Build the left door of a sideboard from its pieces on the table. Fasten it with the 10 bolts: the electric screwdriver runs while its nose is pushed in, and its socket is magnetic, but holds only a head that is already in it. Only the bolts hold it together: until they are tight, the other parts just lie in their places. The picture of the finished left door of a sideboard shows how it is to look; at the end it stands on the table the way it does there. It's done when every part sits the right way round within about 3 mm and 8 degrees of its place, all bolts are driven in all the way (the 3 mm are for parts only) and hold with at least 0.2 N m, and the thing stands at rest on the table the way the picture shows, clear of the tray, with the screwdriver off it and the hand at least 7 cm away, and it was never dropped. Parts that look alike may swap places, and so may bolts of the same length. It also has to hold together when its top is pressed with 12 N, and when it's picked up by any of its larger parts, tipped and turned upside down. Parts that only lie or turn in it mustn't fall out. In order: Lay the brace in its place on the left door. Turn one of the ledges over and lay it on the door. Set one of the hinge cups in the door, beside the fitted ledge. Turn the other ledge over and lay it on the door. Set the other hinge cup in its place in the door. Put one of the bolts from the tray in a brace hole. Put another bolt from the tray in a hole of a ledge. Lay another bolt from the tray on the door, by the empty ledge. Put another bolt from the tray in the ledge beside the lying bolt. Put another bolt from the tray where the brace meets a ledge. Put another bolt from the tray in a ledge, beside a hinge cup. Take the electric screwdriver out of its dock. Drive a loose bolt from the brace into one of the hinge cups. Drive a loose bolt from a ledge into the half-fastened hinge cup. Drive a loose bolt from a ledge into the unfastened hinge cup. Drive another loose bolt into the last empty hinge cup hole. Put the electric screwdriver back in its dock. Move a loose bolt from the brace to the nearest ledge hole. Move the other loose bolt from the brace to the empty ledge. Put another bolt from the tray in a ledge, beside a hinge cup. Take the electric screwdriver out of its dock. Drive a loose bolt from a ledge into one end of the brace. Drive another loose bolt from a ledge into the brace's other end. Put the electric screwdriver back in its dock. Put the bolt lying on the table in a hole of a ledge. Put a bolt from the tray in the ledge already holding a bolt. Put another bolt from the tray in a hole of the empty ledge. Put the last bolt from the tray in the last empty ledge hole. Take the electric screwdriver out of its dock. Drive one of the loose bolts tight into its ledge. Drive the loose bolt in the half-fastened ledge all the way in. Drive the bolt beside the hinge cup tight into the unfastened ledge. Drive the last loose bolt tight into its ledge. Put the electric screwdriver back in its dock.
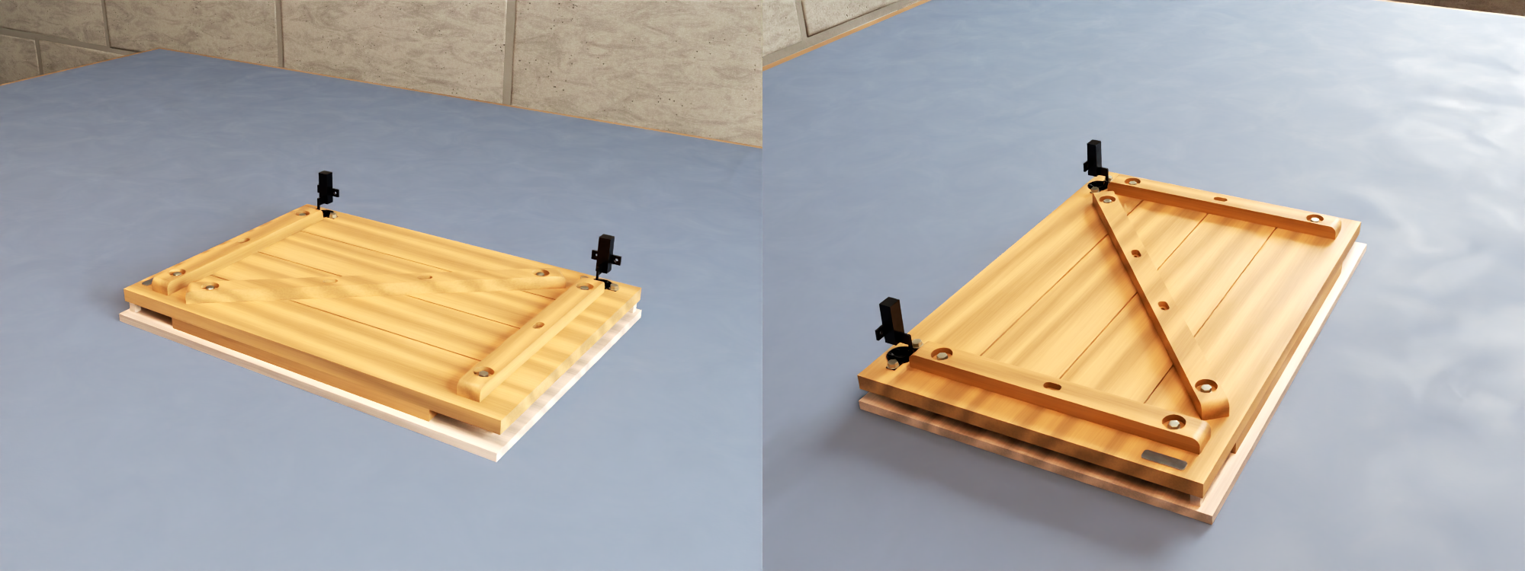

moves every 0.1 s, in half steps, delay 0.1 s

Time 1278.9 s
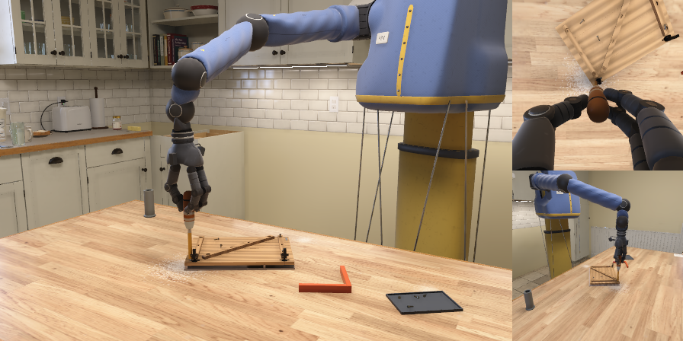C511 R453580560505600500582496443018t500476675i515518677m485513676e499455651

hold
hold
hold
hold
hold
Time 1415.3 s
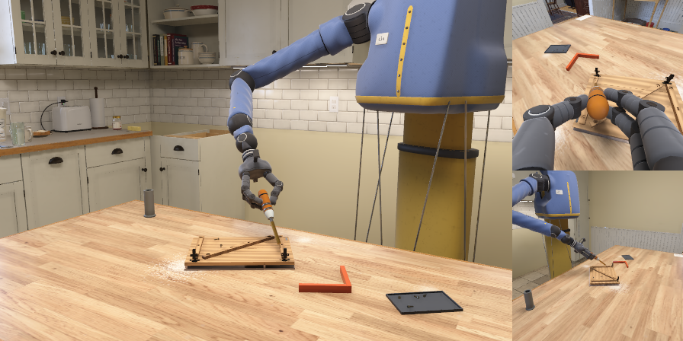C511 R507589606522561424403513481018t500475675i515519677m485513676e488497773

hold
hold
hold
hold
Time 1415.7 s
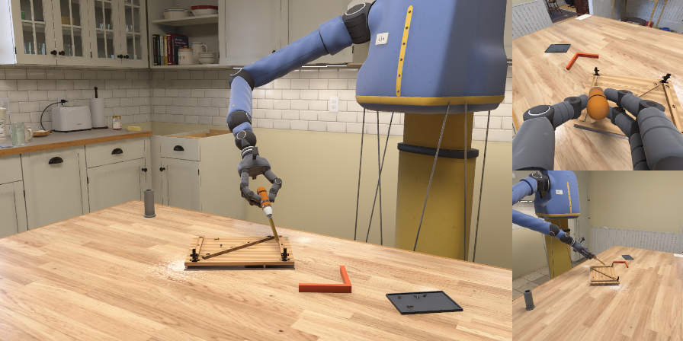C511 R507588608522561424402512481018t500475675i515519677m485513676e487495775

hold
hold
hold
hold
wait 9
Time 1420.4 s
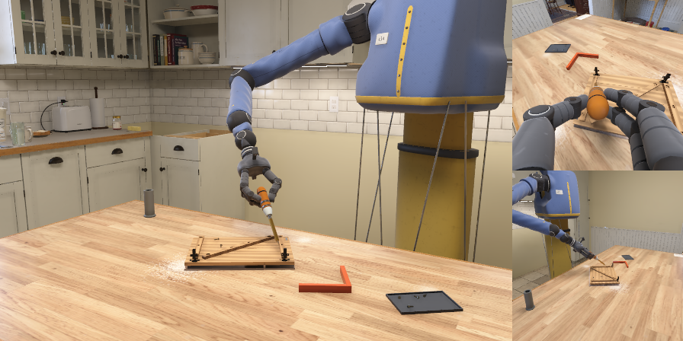C511 R507588608522561424403512481018t500475675i515519677m485513676e487495775

R503486490503490513500
R505478481505482522500e478472466
R507474472506472534500
R510470466508464540500
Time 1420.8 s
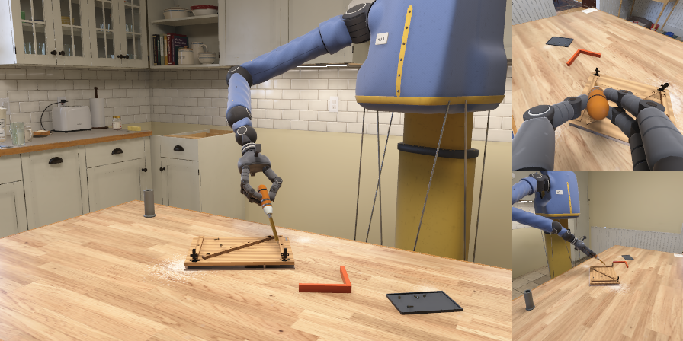C511 R507585605522566428404500471018t500475675i515519677m485513676e485492771

R511466462510460542500
R513464459511456543500e465444414
R513464459511454543500
R512466461511452540500
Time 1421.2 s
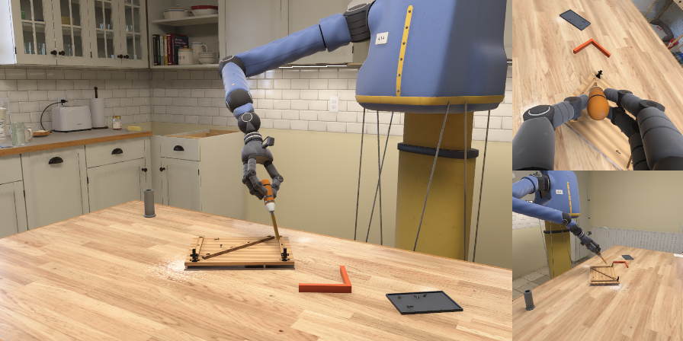C511 R509579597520577439422474443018t500475675i515519677m485513676e478483755

R512470458512450539500e476438394
R511470455513450537500
R511472455513450534500
R511472455514446533500e496434382
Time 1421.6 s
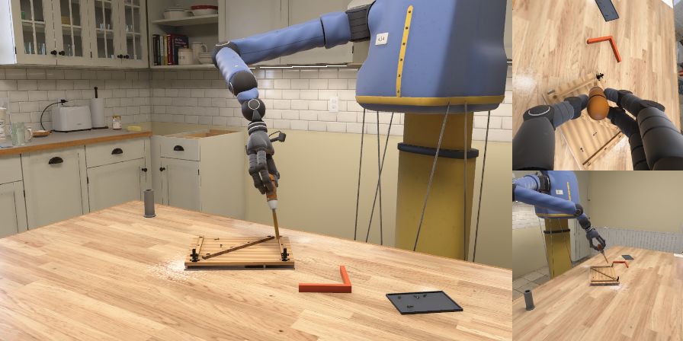C511 R510574588517586453459462417018t500475675i515519677m485512676e473470733

R513476456514446530500
R514478455514446527500i500478490e509434380
R515480457516444524500
R513478456518444523500
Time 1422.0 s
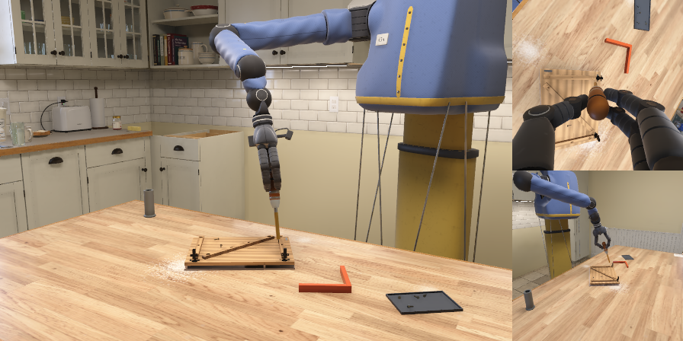C511 R512570579514594468505467406018t500475675i515519677m485512676e473456708

R514478455516444521500
R516484456516442518500e540446383
R516486456516442516500
R515488457517442514500
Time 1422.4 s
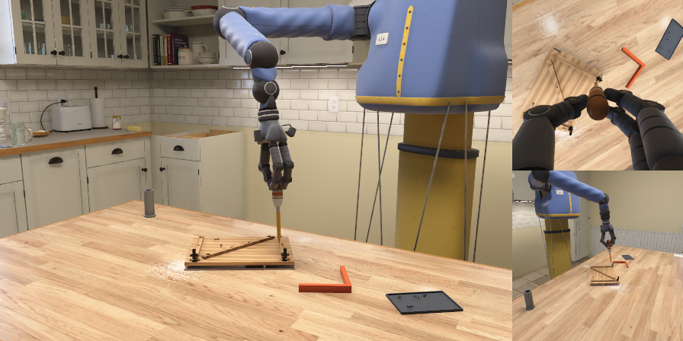C511 R514567571510598483544480413018t500475675i515519677m485512676e480443683

R514494465518444510500
R510490466515454507500e553468408
R507492472511468506500
R507498480505482504500
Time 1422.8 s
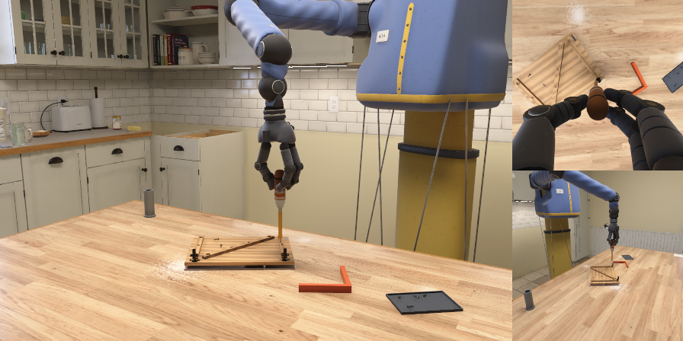C511 R516565562507600500579495439018t500475675i515519677m485512676e491434661

R507510485502494501500
R502506491
R503502497
hold
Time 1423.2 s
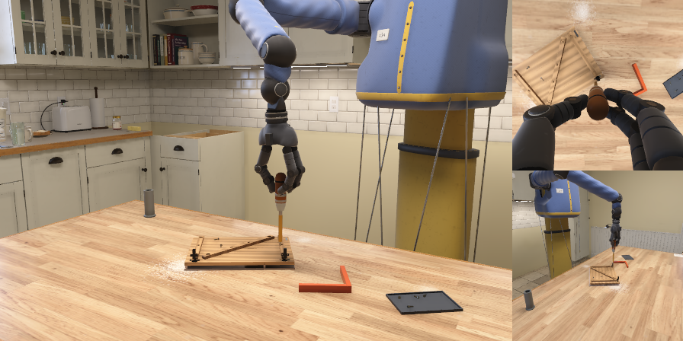C511 R517567559506600502582496443018t500475675i515519677m485512676e495434655

hold
R504496498
hold
hold
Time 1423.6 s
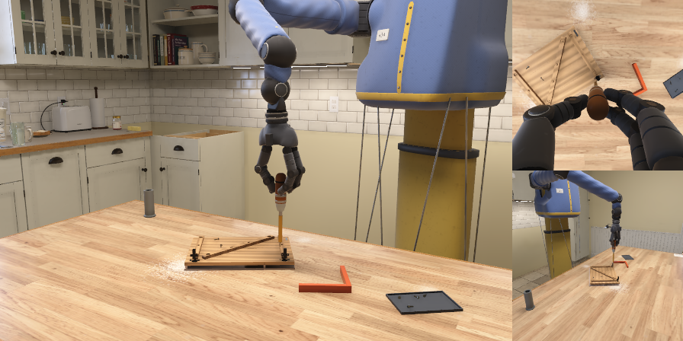C511 R517567559506600501582496443018t500475675i515519677m485512676e495434654

hold
hold
hold
hold
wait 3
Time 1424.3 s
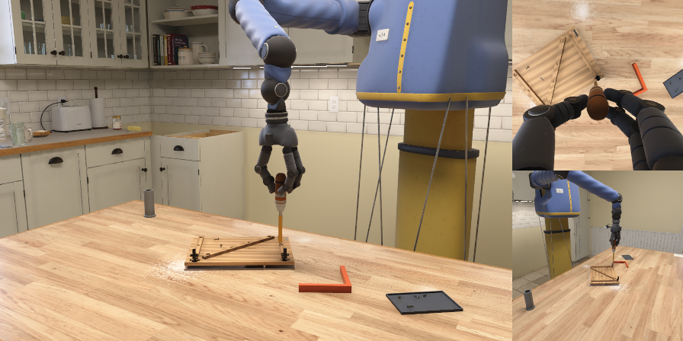C511 R517567559506600501582496443018t500475675i515519677m485512676e495434654

hold
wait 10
Rm500493497
hold
hold
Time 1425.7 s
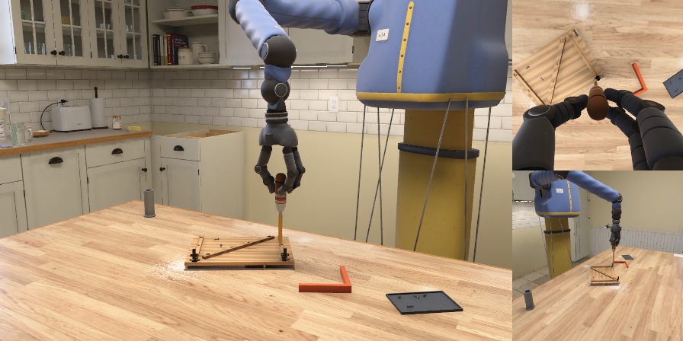C511 R517567559506600501582496443018t500475675i515519677m485512676e495434654

hold
hold
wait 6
R504502501503498500500
R505512504
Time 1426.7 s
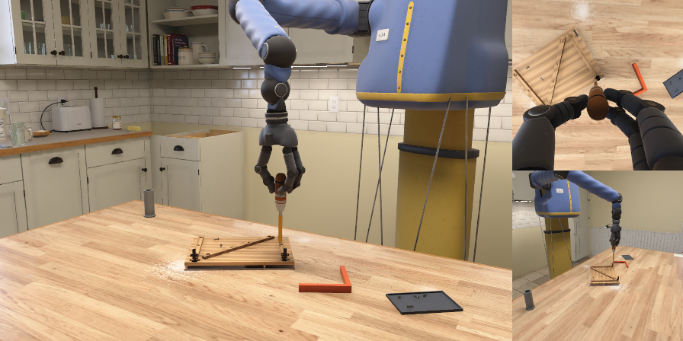C511 R517567559506600501582496443018t500475675i515519677m485512676e495434654

R505518504
R502518504
R503518503
R504518501
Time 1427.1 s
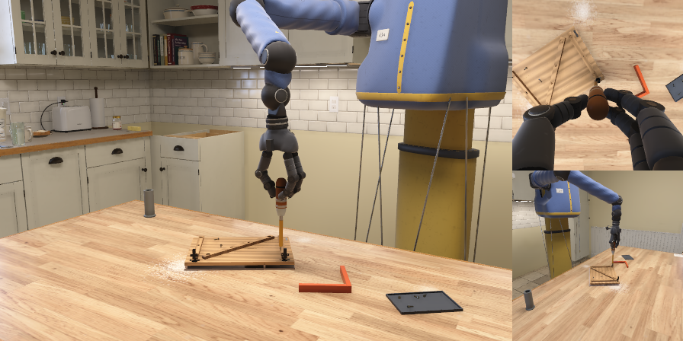C511 R517572560506600503583497444018t500475675i515519677m485512676e496437654

R506518499
R504516498
R503510500
R503502500
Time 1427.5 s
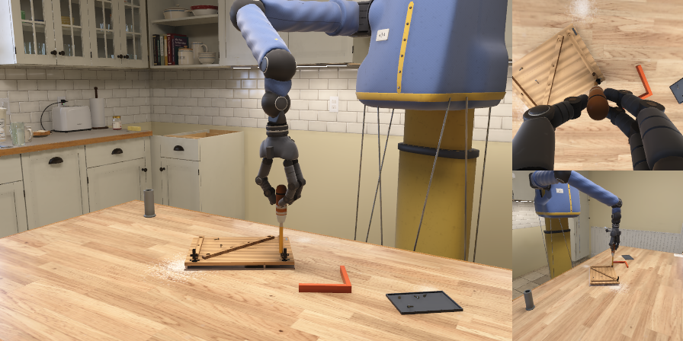C511 R517576560506600503583497444018t500475675i515519677m485512676e496440653

hold
hold
hold
hold
R503496500501500498500
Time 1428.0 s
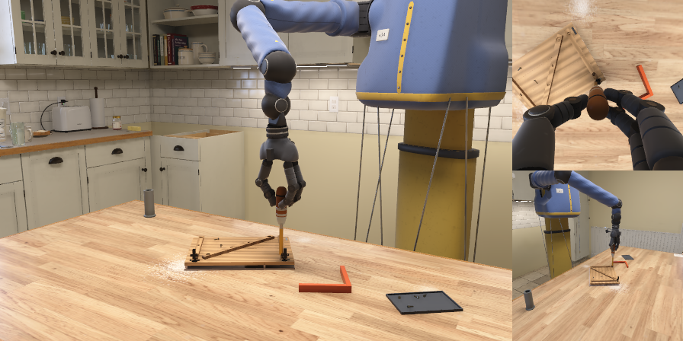C511 R517577560506600503583497444018t500475675i515519677m485512676e496441653

hold
hold
hold
hold
hold
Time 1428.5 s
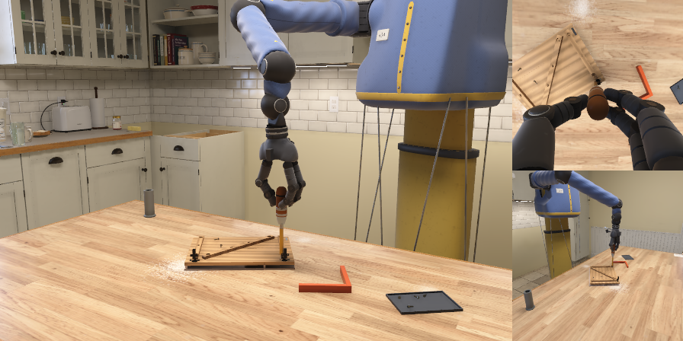C511 R517577560507600503583496444018t500475675i515519677m485512676e496441653

hold
hold
hold
hold
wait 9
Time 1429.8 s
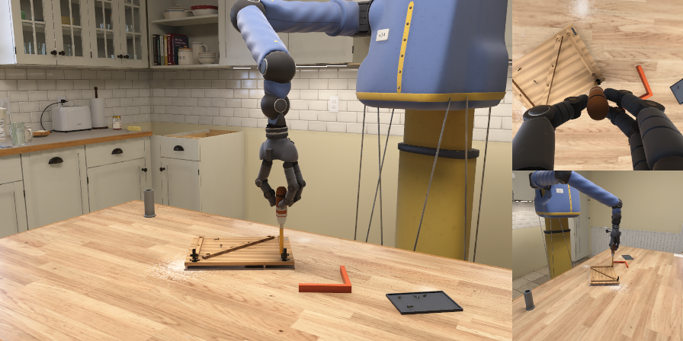C511 R517577560507600503583496444018t500475675i515519677m485512676e496441653

hold
hold
hold
hold
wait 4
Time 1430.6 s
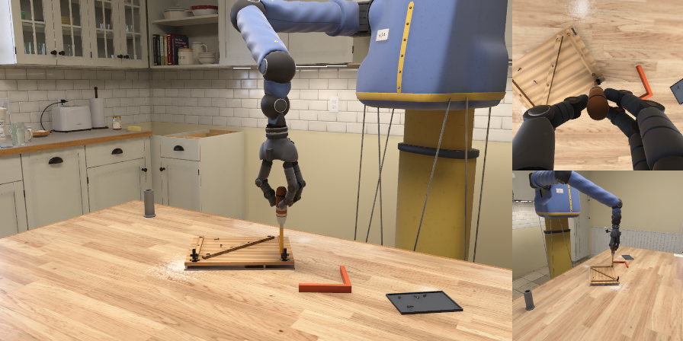C511 R517577560507600503583496444018t500475675i515519677m485512676e496441653

hold
R500496500
R499496502
R499496502
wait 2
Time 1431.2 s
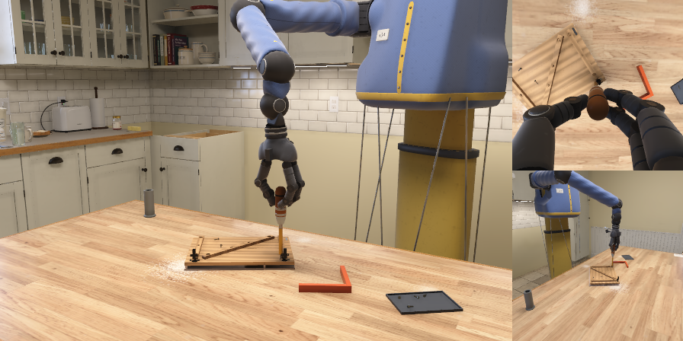C511 R517577560507600503583496444018t500475675i515519677m485512676e496441653

hold
hold
hold
hold
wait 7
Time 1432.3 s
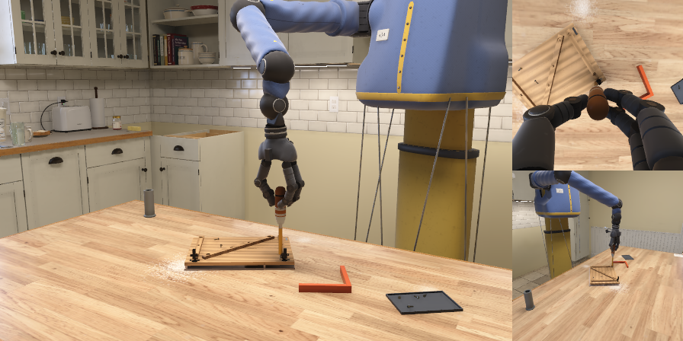C511 R517577560507600503583496444018t500475675i515519677m485512676e496441653

hold
hold
hold
hold
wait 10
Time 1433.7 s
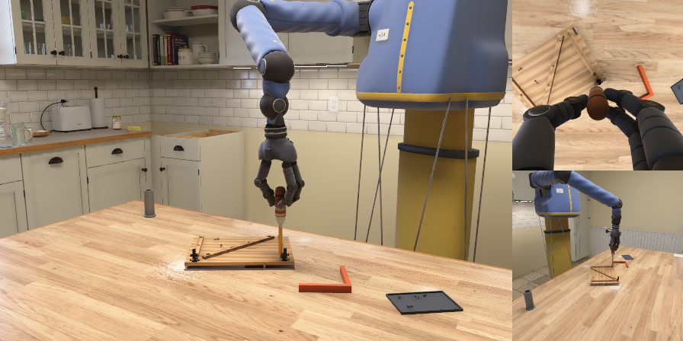C511 R517577560507600503583496444018t500475675i515519677m485512676e496441653

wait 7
R503498500
R503500500
R503504503
R503504503
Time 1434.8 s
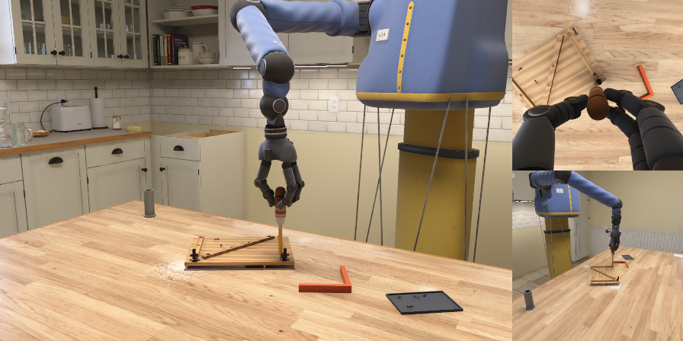C511 R517577560507600503583496444018t500475675i515519677m485512676e496441653

R503504503
R503502500
R503502500
R501502498
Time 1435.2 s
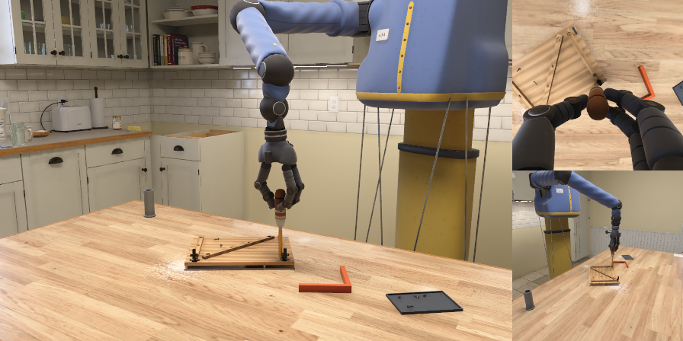C511 R517579560507600503583496444018t500475675i515519677m485512676e496442653

R501504498
R503502500
R503496500
hold
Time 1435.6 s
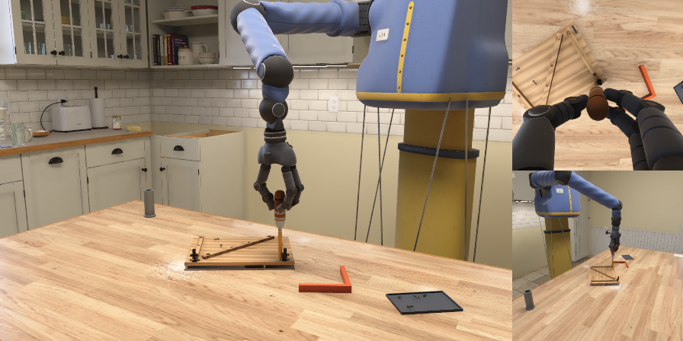C511 R516580560507600503583496444018t500475675i515519677m485512676e496443653

hold
R504496501
hold
hold
hold
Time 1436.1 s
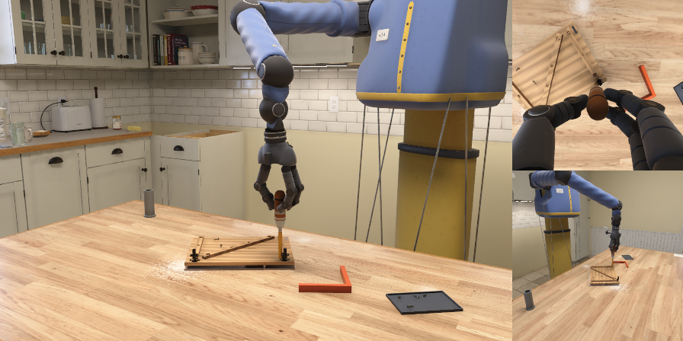C511 R516580560507600503583496444018t500475675i515519677m485512676e496443653

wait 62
R503494500
R503492500
hold
R503498500
R504500501
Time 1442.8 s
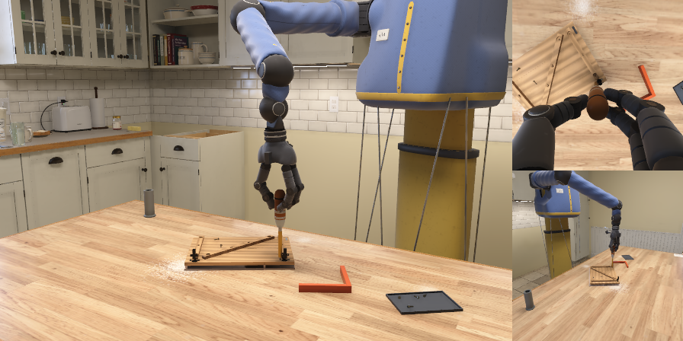C511 R516579560507600503583496444018t500475675i515519677m485512676e496442653

R504500501
R504500501
R503496500
hold
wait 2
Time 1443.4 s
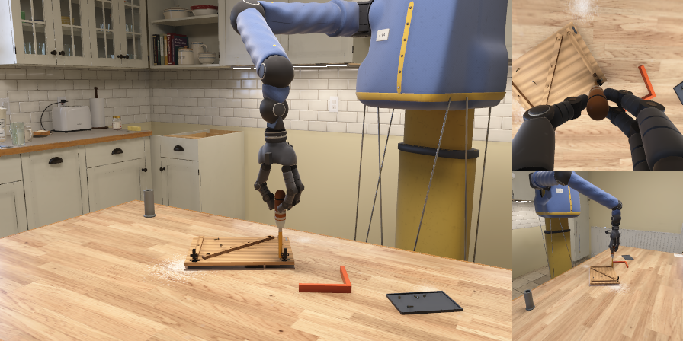C511 R517580560507600503583496444018t500475675i515519677m485512676e496443653

hold
hold
hold
hold
hold
hold
hold
hold
hold
hold
hold
Rm500494498
hold
hold
hold
hold
hold
hold
hold
hold
hold
hold
Rm500493497
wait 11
R503494500
R503492500
hold
R503498497
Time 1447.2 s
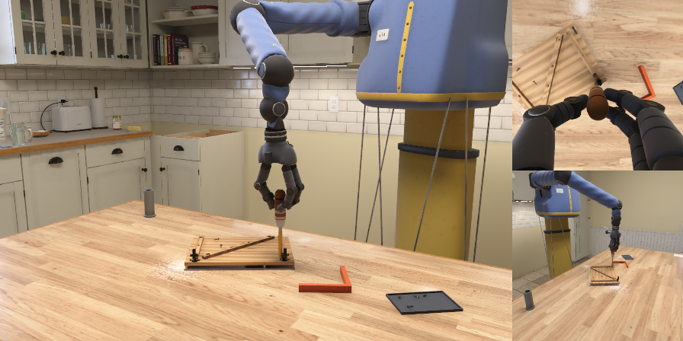C511 R517579560507600503583496444018t500475675i515519677m485512676e496443653

R503500497
R503502500
R504502501
hold
